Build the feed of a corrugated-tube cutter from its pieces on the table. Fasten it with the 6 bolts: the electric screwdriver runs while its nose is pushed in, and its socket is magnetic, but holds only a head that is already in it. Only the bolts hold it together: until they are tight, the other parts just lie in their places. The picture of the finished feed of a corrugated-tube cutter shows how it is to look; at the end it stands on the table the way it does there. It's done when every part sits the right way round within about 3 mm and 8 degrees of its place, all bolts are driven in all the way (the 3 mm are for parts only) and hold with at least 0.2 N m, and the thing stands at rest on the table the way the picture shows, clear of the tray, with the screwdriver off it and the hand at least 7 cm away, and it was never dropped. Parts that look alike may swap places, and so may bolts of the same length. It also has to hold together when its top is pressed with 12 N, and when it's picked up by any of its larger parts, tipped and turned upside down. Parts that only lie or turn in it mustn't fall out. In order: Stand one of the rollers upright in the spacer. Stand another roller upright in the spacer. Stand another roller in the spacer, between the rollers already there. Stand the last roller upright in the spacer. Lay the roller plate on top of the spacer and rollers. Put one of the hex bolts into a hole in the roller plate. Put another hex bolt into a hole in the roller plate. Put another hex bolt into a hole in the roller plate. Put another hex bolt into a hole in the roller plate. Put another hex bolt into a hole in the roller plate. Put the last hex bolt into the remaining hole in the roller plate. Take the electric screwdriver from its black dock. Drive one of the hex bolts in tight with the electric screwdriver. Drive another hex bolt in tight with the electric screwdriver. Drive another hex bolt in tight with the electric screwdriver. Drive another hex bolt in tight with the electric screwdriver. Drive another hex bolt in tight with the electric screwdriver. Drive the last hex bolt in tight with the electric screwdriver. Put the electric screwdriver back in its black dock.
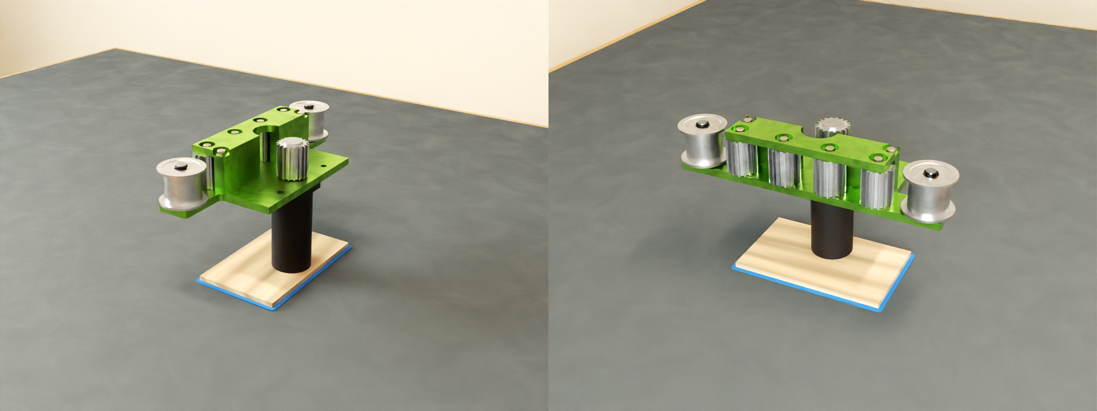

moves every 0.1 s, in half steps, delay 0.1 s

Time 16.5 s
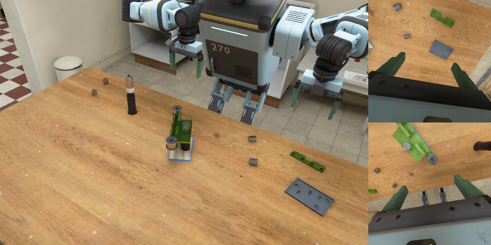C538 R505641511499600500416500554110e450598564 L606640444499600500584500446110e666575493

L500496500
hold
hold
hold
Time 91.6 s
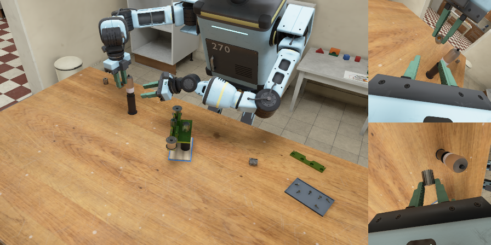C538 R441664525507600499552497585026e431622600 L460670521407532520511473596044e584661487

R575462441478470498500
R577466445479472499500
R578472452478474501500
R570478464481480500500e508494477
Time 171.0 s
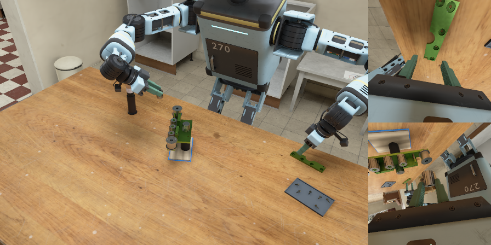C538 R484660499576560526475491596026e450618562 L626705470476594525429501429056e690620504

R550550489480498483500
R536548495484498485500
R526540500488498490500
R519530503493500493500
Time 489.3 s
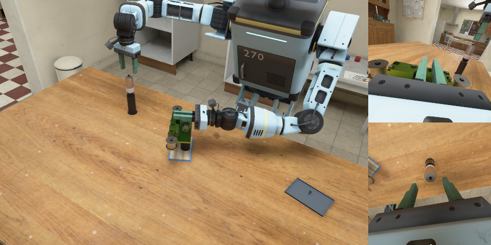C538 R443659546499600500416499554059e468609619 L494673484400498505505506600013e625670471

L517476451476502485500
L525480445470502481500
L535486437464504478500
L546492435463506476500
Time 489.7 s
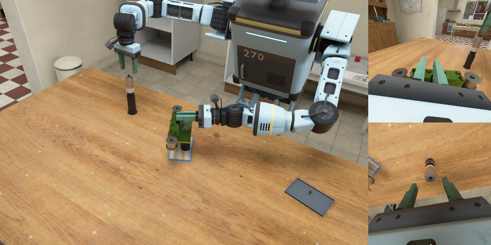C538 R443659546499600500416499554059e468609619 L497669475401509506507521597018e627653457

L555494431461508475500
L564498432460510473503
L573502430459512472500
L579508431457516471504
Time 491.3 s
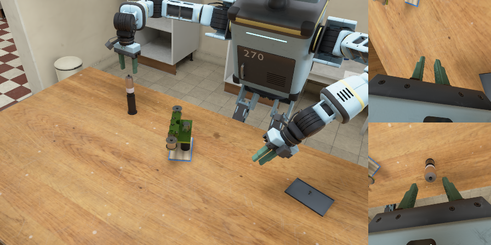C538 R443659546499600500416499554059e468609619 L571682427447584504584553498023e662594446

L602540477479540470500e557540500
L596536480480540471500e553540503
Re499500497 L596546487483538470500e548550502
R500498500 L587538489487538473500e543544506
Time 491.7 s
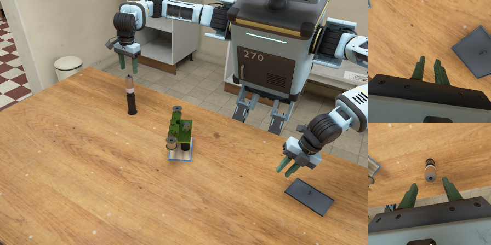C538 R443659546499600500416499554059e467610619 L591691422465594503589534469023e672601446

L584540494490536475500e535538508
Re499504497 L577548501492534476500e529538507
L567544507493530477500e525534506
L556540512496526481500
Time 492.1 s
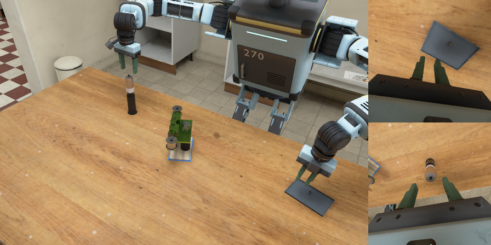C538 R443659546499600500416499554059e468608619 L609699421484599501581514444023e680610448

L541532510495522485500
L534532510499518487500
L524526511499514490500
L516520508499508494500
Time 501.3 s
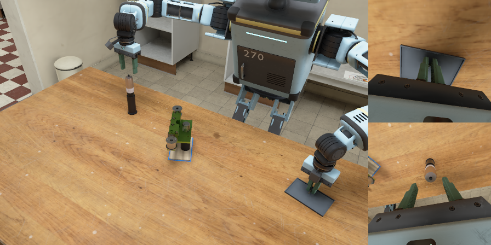C538 R443659546499600500416499554059e468608619 L621714424500600500569500427008e681618448

L469468511505486508500
L458464514508480510500
L448460519509476513500
L437460524510472514500
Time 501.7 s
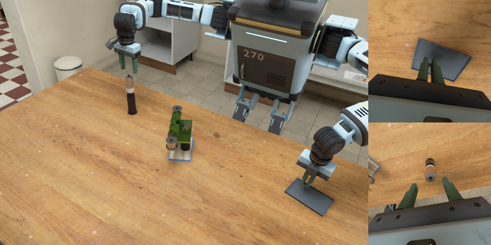C538 R443659546499600500416499554059e468608619 L612706427492600505579509439008e681616448

L430460524512470515500
L428462523515468514500
L427466525515468514500
L426468524515470514500
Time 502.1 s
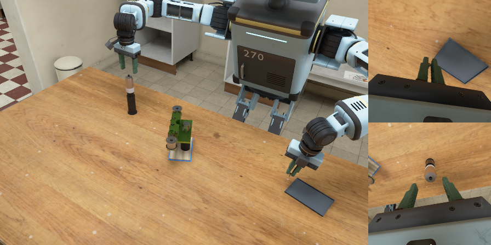C538 R443659546499600500416499554059e468608619 L596697433480597511589523461008e676615446

L423468525518470513500
L420470525518470513500
L422472526519470512500e462496493
L425470526519470512500
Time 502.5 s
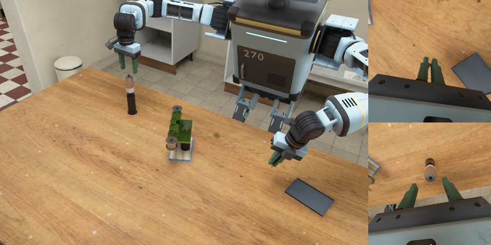C538 R443659546499600500416499554059e468608619 L579691438468593518593535486008e668615444

L426472524519470512500
L425476526521472511500
L422474526522472509500
L419474527522472509500
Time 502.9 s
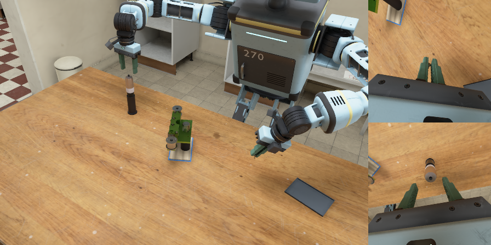C538 R443659546499600500416499554059e468608619 L563685444456587524590542512008e660616443

L421476528524472511500e454502497
L422476526524474511500
L423476525525474509500
L422478526527474510500
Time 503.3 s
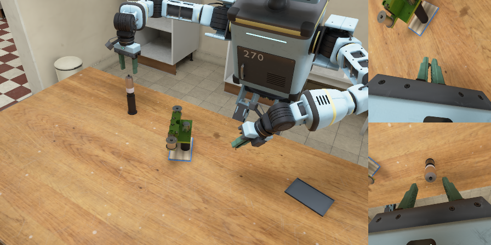C538 R443659546499600500416499554059e468609619 L547680449447580528583543534008e652616443

L422480526528476508500
L422480526526476507500
L419480527528476508500
L420480525529478507500
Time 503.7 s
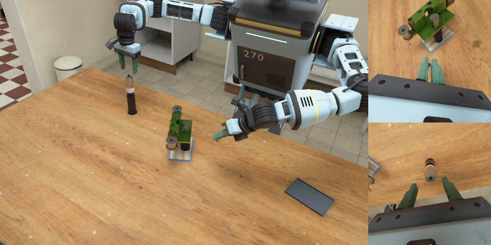C538 R443659546499600500416499554059e468609619 L528675455435569534571537560008e638621444

L423482525529480507500e445516515
L423484525531480508500
L422488526532480506500
L422492526531480503500
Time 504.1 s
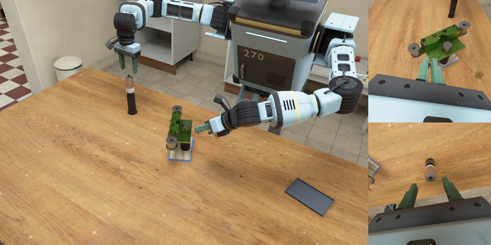C538 R443659546499600500416499554059e468608619 L513672460428559538560525575008e629624447

L425496526530482505500
L431504523527484505500
L442510520526488504500
L454510516521490504500
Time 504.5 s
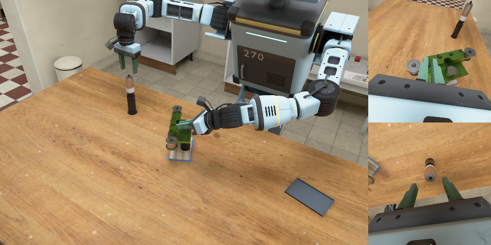C538 R443659546499600500416499554059e468608619 L496672466422547541549507587008e614633455

L466514512515492502500
L476514508511494502500
L488512504
L496510502
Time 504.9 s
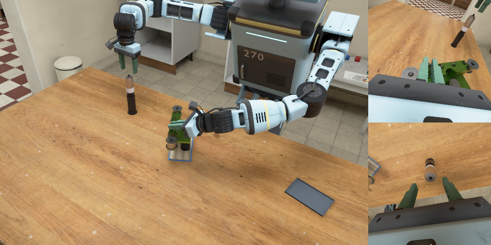C538 R443659546499600500416499554059e468608619 L490675468419542541546500589008e609638460

hold
L500502500
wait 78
L500504500
L498510499
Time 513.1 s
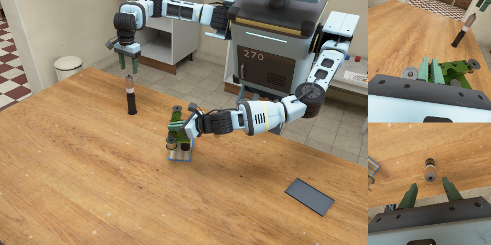C538 R443659546499600500416499554059e468608619 L490675468419542541545500589008e609639460

L497512501
L499510502
L500506500
L500506500
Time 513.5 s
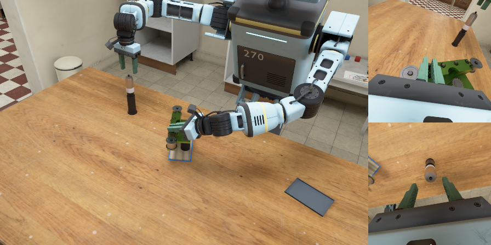C538 R443659546499600500416499554059e468608619 L490677468419542541545500589008e608640461

hold
L497502501
L497502501502500501500
L499502502504500505500
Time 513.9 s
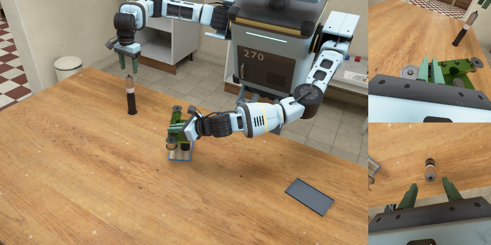C538 R443659546499600500416499554059e468608619 L490678468419542541545500589008e608641462

L500502500505500510500
L502502501508500514500
L503502499508500514500
L503500499506500513500
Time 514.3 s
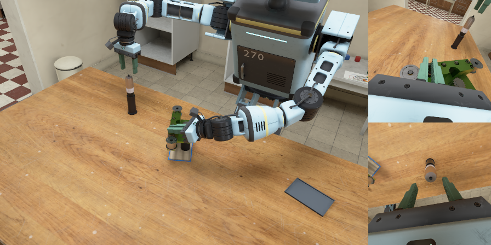C538 R443659546499600500416499554059e468608619 L490678468416533543545500589008e610647463

L503500499505500508500
hold
hold
L500502500
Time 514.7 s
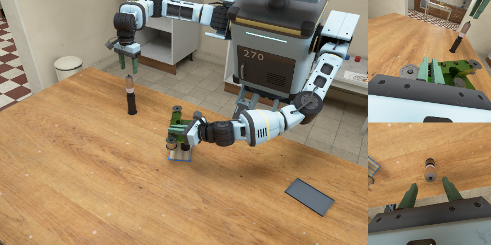C538 R443659546499600500416499554059e468608619 L490678468414528544545500589008e611649464

hold
hold
Le501520510
hold
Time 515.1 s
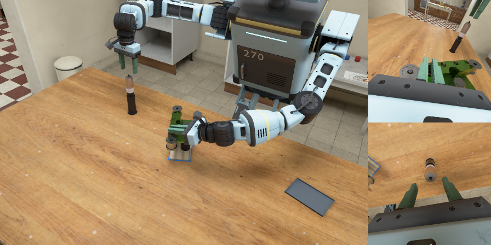C538 R443659546499600500416499554059e468608619 L490678468414528544545500589008e611650464

hold
hold
hold
hold
L500502500500500500514
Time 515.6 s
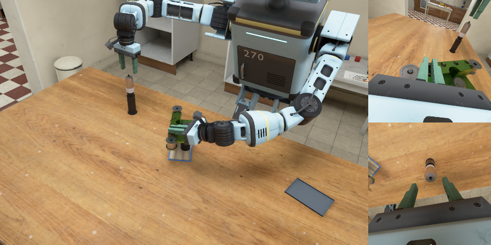C538 R443659546499600500416499554059e468608619 L490678468414527544545500589008e611651465

L500500500500500500505
hold
hold
hold
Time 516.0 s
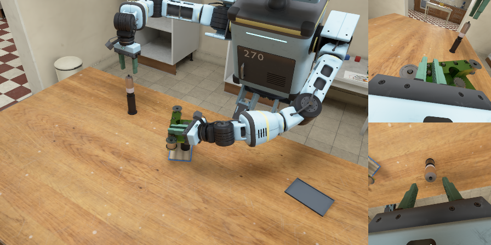C538 R443659546499600500416499554059e468609619 L490678468414527544545500589013e611651465

hold
hold
hold
hold
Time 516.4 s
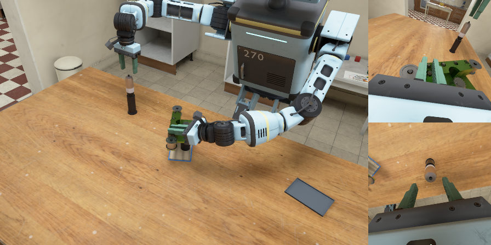C538 R443659546499600500416499554059e468609619 L490678468414527544545500589013e611651465

hold
hold
hold
hold
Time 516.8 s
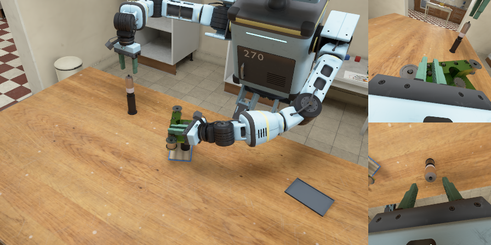C538 R443659546499600500416499554059e468609619 L490678468414527544545500589013e611651465

hold
hold
hold
hold
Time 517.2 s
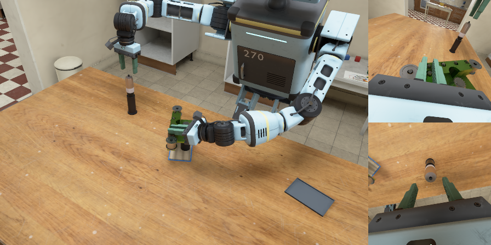C538 R443659546499600500416499554059e468608619 L490678468414527544545500589013e611651465

hold
hold
hold
hold
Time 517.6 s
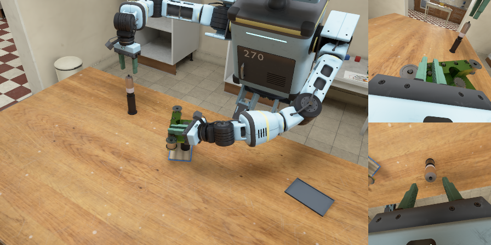C538 R443659546499600500416499554059e468608619 L490678468414527544545500589013e611651465

hold
hold
hold
hold
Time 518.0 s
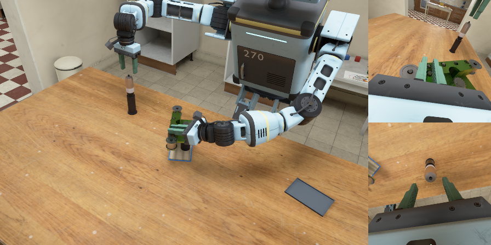C538 R443659546499600500416499554059e468608619 L490678468414527544545500589013e611651465

hold
hold
hold
hold
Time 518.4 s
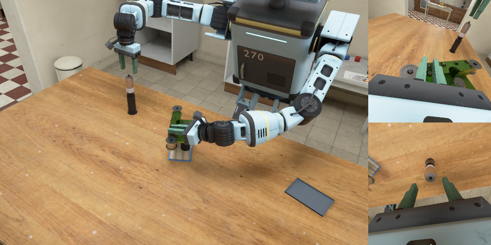C538 R443659546499600500416499554059e468608619 L490678468414527544545500589013e611651465

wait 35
R500504500
R498510499
R498520499
R498528499
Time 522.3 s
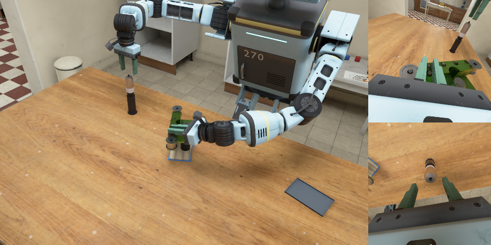C538 R443661546499600500416499554059e468609619 L490678468414527544545500589013e611651465

R497536501
R496542500
R496548500
R496550500
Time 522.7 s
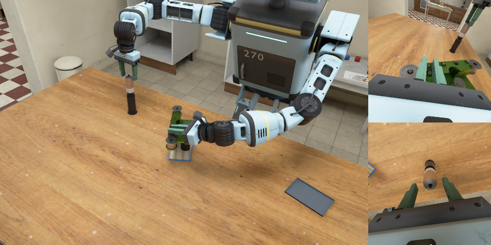C538 R442670546499600500416499554059e467611618 L490678468414527544545500589013e611651465

R497548501
R499542502
R500536500
R502528501
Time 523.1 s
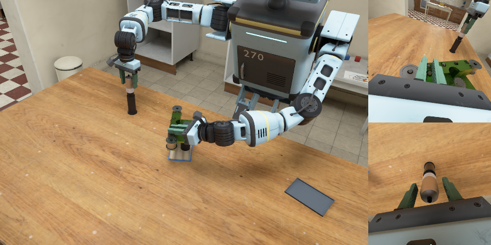C538 R442679546499600500416499554059e467613618 L490678468414527544545500589013e611651465

R502520501
R500514500
R500508500
hold
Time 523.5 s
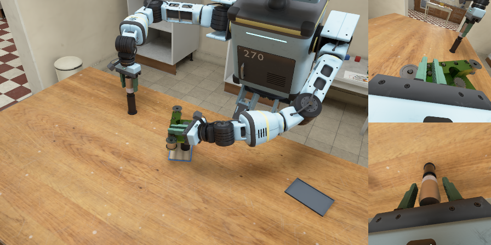C538 R442683546499600500416499554059e467613617 L490678468414527544545500589013e611651465

hold
R500500500501500498460
R500500500501500498460
R500500500500500500460
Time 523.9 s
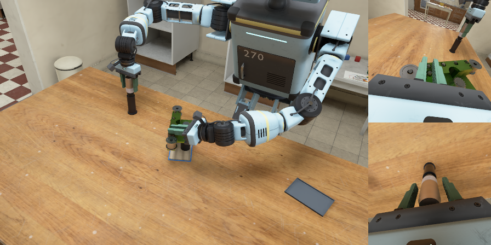C538 R442683546500600501416500554044e467613617 L490678468414527544545500589013e611651465

R500500500500500500460
R500500500500500500490
R500500500500500500490
R500500500500500500490
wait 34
R500494500 L500496500
R500488500 L501492498498500499505
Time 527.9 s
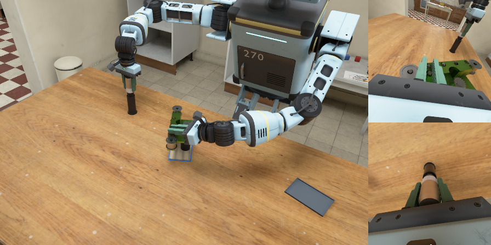C538 R442683546500600501416500554037e467613617 L490678468414527544545500589013e611651465

R501474498 L507486497498500496500
R501462498 L512480496495500492500
R503450499 L521478492494500487500
R502442501 L530476486492500483510
